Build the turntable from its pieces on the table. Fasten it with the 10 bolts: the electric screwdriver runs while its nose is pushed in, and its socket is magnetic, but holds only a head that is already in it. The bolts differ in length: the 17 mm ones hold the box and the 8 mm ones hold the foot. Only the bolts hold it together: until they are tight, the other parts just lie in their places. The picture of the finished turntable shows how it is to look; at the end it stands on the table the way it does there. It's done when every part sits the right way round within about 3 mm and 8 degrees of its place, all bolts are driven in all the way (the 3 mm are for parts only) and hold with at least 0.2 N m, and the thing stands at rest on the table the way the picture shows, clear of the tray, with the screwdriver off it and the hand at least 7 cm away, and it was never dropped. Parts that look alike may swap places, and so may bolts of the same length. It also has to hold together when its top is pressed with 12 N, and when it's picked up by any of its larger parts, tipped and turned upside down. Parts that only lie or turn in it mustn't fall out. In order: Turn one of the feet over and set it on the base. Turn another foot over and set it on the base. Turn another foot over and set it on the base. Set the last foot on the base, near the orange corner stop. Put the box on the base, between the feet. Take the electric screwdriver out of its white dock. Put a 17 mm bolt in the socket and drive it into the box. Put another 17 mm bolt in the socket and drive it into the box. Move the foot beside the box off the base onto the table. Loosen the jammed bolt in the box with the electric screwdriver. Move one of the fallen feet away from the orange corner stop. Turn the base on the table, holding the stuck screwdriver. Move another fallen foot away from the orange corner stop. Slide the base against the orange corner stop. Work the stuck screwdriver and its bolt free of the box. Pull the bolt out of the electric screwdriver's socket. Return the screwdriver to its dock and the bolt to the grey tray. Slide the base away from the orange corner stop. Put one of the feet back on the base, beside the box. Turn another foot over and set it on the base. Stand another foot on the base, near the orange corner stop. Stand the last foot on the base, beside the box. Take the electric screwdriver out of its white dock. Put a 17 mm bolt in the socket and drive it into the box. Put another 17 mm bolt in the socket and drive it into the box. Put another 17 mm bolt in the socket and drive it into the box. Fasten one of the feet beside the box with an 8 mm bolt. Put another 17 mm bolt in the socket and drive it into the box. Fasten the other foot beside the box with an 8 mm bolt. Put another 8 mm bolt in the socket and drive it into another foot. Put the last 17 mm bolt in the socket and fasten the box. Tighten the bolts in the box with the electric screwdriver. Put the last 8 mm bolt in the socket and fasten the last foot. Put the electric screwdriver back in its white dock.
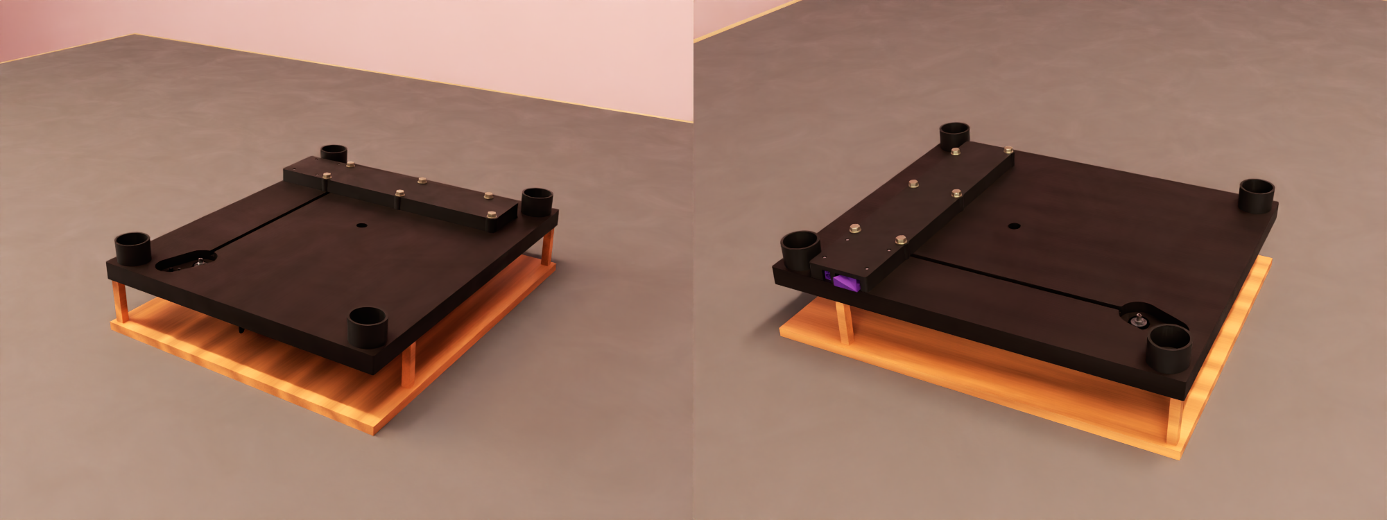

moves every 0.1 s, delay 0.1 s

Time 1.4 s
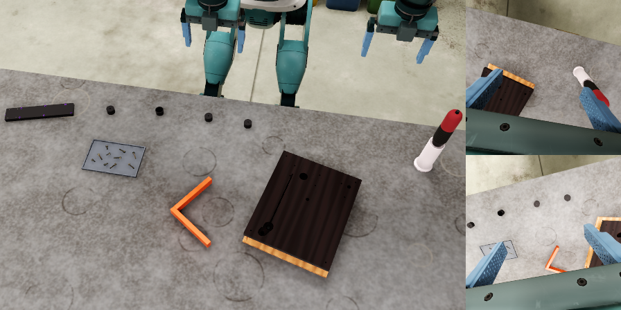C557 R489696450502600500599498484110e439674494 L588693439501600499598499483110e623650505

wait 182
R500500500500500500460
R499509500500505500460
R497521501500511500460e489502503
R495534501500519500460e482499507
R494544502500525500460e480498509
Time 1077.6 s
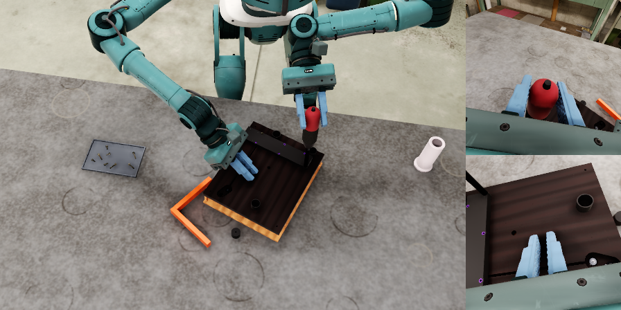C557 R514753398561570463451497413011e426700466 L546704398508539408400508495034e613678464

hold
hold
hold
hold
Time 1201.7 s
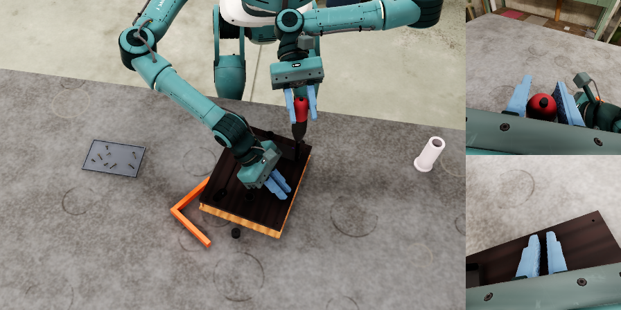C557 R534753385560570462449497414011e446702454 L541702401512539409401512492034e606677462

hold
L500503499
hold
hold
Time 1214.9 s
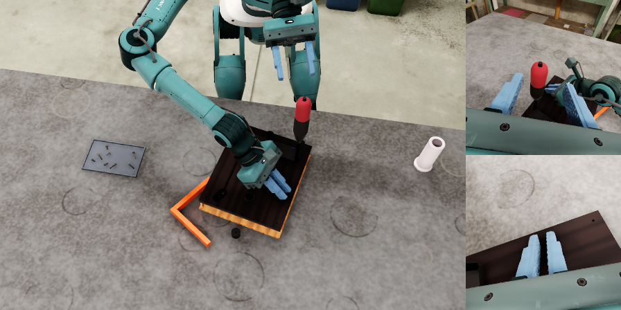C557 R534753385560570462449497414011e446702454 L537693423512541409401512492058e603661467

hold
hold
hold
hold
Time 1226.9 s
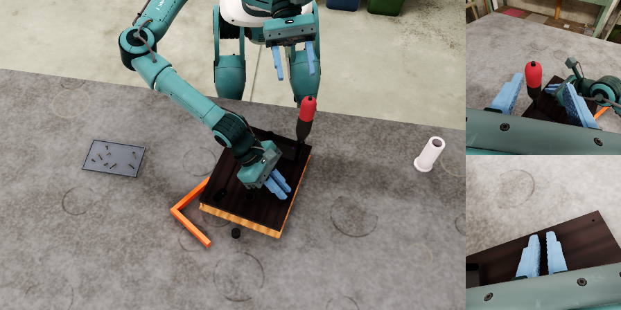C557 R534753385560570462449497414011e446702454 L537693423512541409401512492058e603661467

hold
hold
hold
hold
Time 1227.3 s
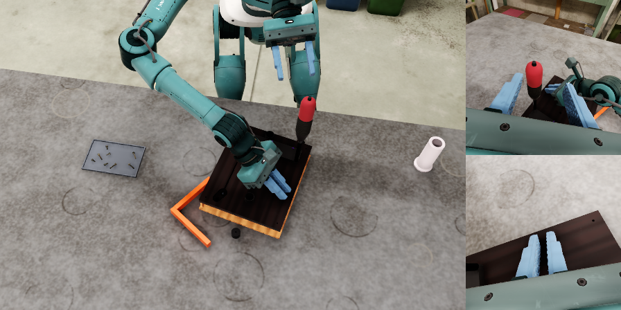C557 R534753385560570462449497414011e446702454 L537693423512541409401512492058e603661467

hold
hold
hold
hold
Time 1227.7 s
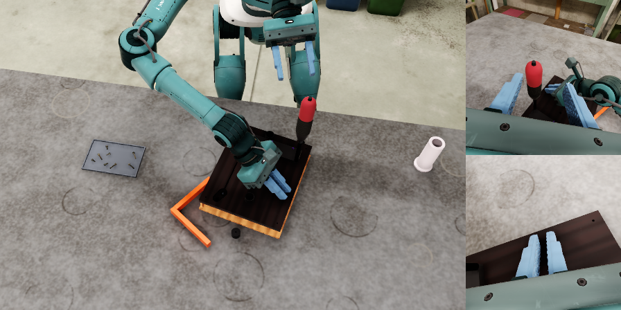C557 R534753385560570462449497414011e446702454 L537693423512541409401512492058e603661467

hold
hold
hold
hold
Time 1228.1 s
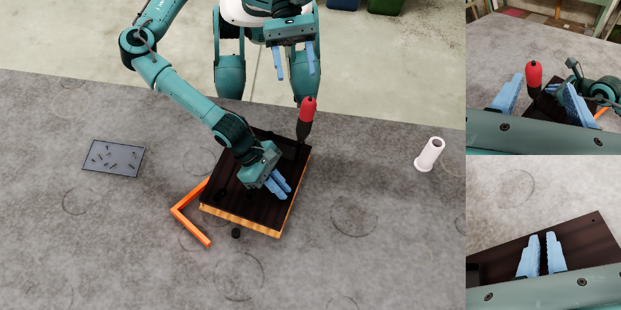C557 R534753385560570462449497414011e446702454 L537693423512541409401512492058e603661467

hold
hold
hold
hold
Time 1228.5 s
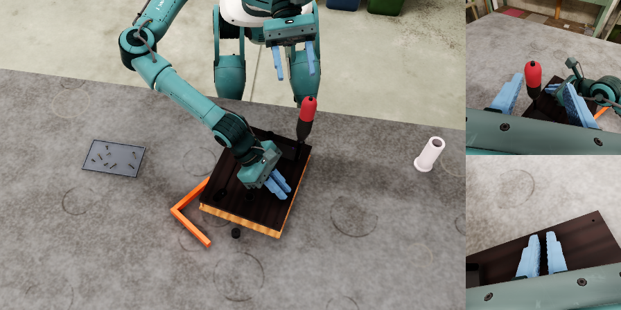C557 R534753385560570462449497414011e446702454 L537693423512541409401512492058e603661467

hold
hold
hold
hold
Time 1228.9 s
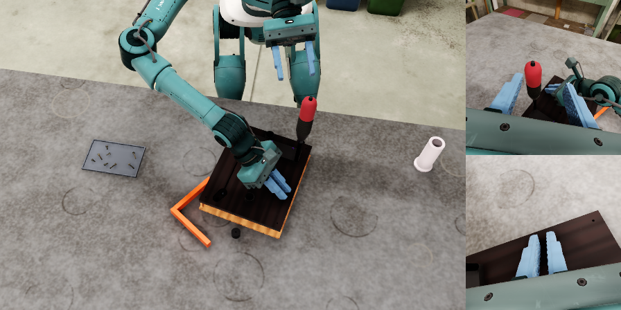C557 R534753385560570462449497414011e446702454 L537693423512541409401512492058e603661467

hold
hold
hold
hold
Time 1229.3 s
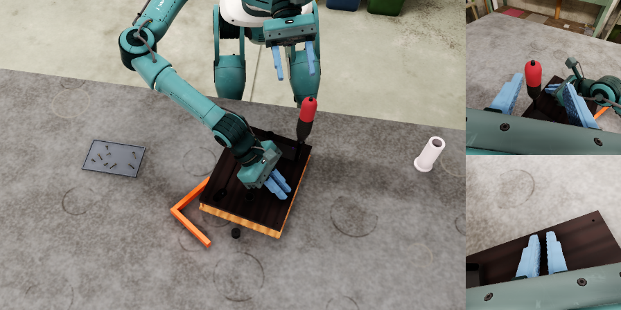C557 R534753385560570462449497414011e446702454 L537693423512541409401512492058e603661467

hold
hold
hold
hold
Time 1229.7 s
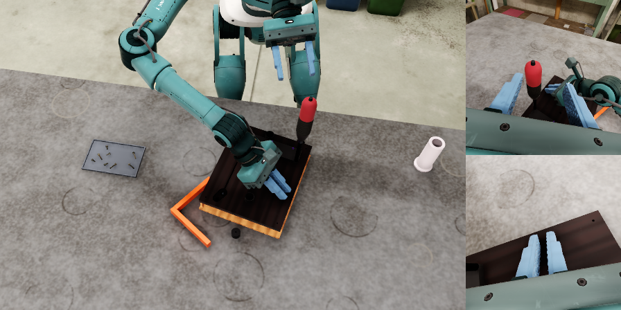C557 R534753385560570462449497414011e446702454 L537693423512541409401512492058e603661467

hold
hold
hold
hold
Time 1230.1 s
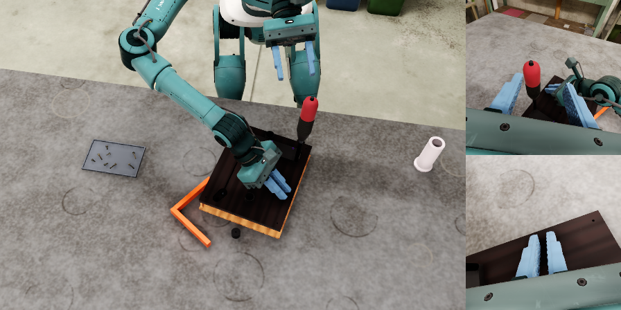C557 R534753385560570462449497414011e446702454 L537693423512541409401512492058e603661467

hold
hold
hold
hold
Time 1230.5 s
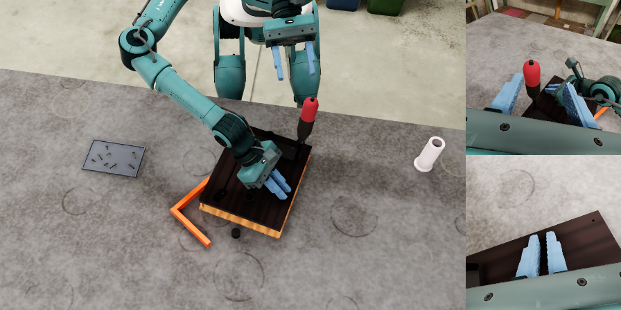C557 R534753385560570462449497414011e446702454 L537693423512541409401512492058e603661467

hold
hold
hold
hold
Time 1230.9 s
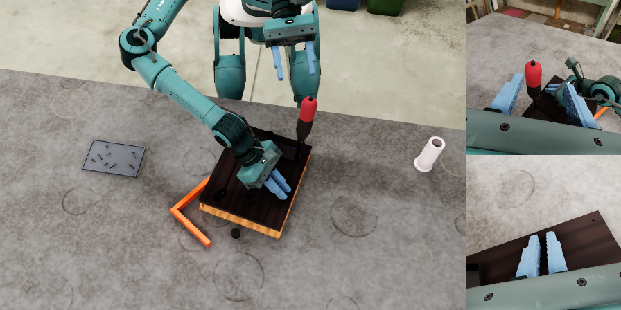C557 R534753385560570462449497414011e446702454 L537693423512541409401512492058e603661467

hold
hold
hold
hold
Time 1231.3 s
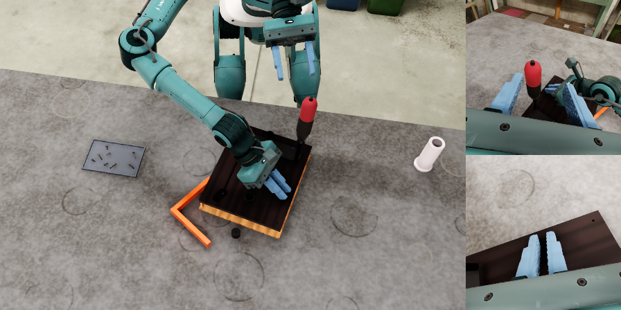C557 R534753385560570462449497414011e446702454 L537693423512541409401512492058e603661467

hold
hold
hold
hold
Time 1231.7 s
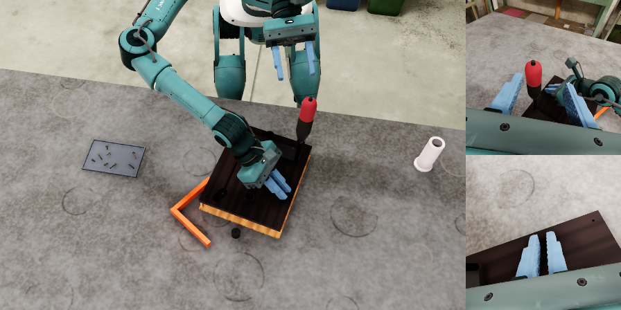C557 R534753385560570462449497414011e446702454 L537693423512541409401512492058e603661467

hold
hold
hold
hold
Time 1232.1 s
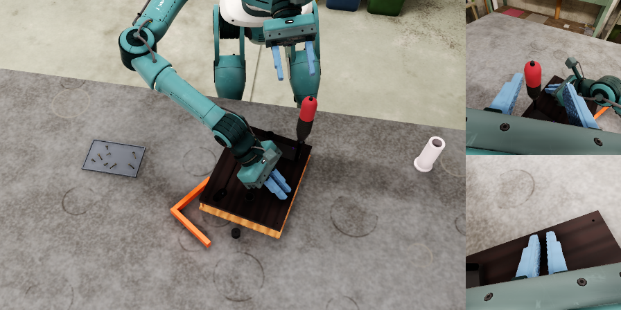C557 R534753385560570462449497414011e446702454 L537693423512541409401512492058e603661467

hold
hold
hold
hold
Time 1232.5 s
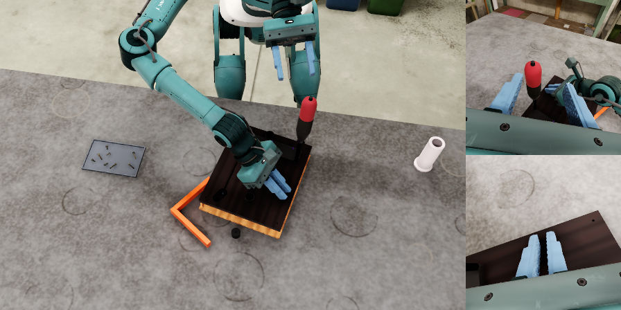C557 R534753385560570462449497414011e446702454 L537693423512541409401512492058e603661467

hold
hold
hold
hold
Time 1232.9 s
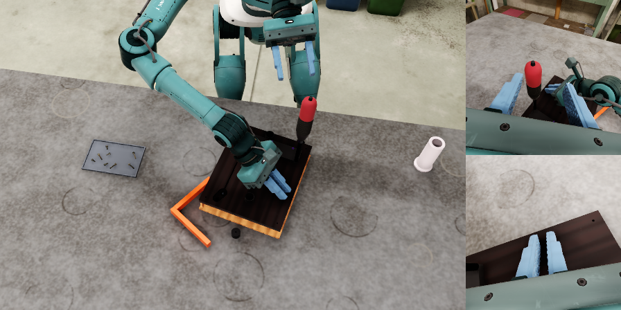C557 R534753385560570462449497414011e446702454 L537693423512541409401512492058e603661467

hold
hold
hold
hold
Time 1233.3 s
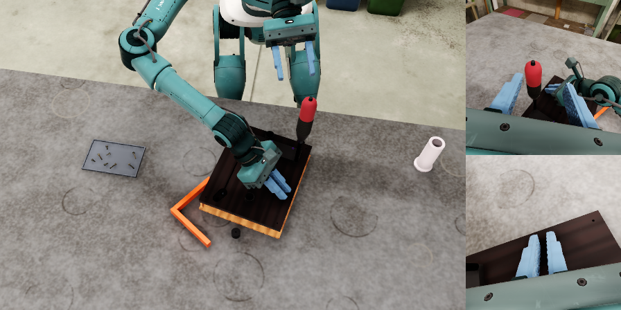C557 R534753385560570462449497414011e446702454 L537693423512541409401512492058e603661467

hold
hold
hold
hold
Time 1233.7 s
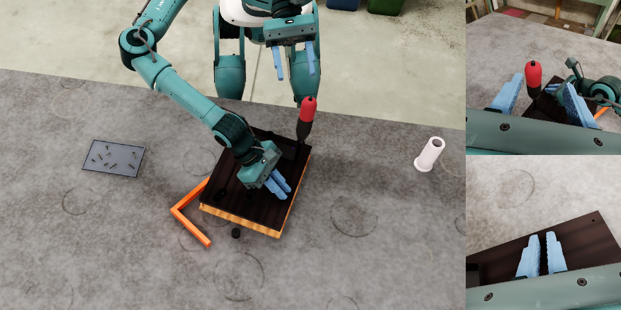C557 R534753385560570462449497414011e446702454 L537693423512541409401512492058e603661467

hold
hold
hold
hold
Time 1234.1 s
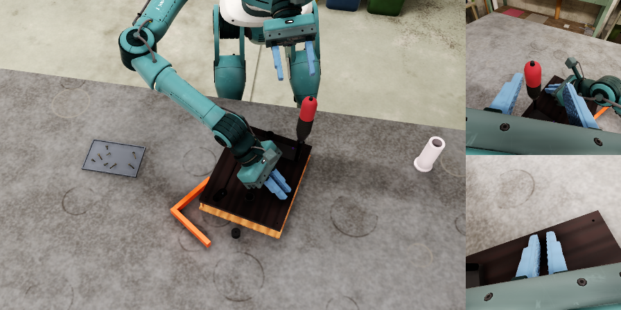C557 R534753385560570462449497414011e446702454 L537693423512541409401512492058e603661467

hold
hold
hold
hold
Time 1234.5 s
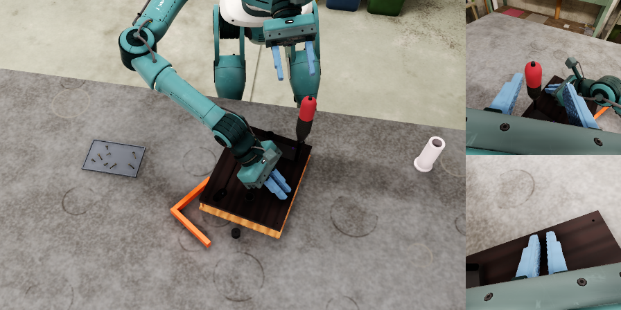C557 R534753385560570462449497414011e446702454 L537693423512541409401512492058e603661467

hold
hold
hold
hold
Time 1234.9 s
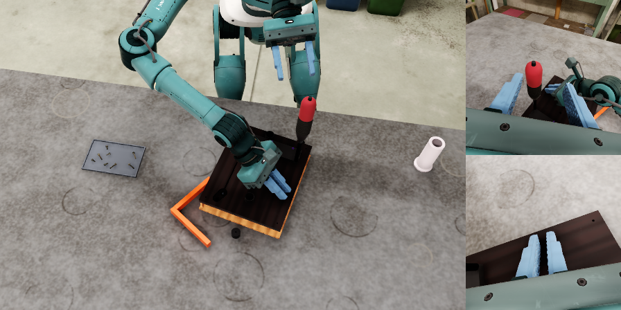C557 R534753385560570462449497414011e446702454 L537693423512541409401512492058e603661467

hold
hold
hold
hold
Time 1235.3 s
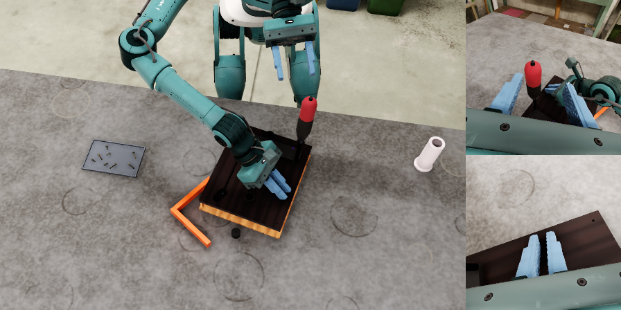C557 R534753385560570462449497414011e446702454 L537693423512541409401512492058e603661467

hold
hold
hold
hold
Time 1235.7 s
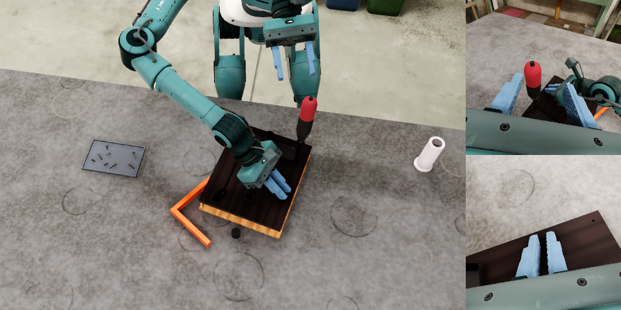C557 R534753385560570462449497414011e446702454 L537693423512541409401512492058e603661467

hold
hold
hold
hold
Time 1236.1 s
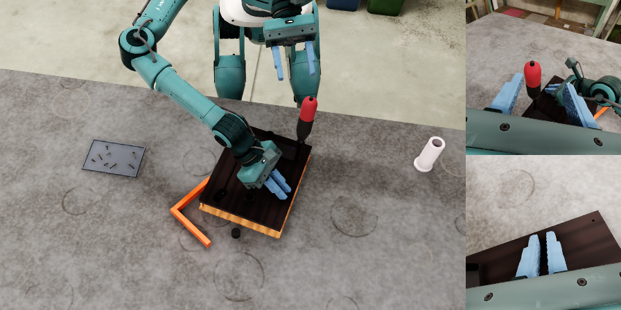C557 R534753385560570462449497414011e446702454 L537693423512541409401512492058e603661467

hold
hold
hold
hold
